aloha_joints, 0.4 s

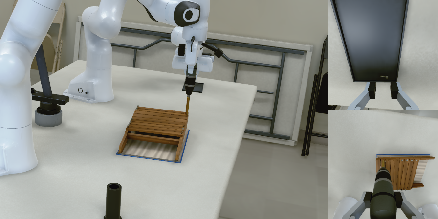R joints 24 25 27 99 -13 59 48, 507 119 257, 0 0 -100, 11 -99 0, 37. L joints -42 28 -7 132 9 21 42, 395 760 39, 0 0 -100, -99 -14 0, 25. Camera 830 -1692 751, -21 92 -34, 97 25 8
[-0.730, 0.485, -0.120, 2.296, 0.155, 0.375, 0.726, 0.31, 0.414, 0.429, 0.465, 1.729, -0.222, 1.033, 0.842, 0.46]

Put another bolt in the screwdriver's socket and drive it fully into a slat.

[-0.730, 0.485, -0.120, 2.296, 0.155, 0.375, 0.726, 0.31, 0.413, 0.432, 0.465, 1.736, -0.222, 1.021, 0.843, 0.02]
